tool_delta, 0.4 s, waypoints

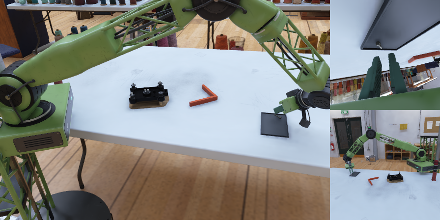R 395 619 963, -32 68 66, -90 -2 -43, 16. Base. Camera 653, -3 52 85, 100 7 0

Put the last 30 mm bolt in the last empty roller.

R512496502501500499500 B500500500
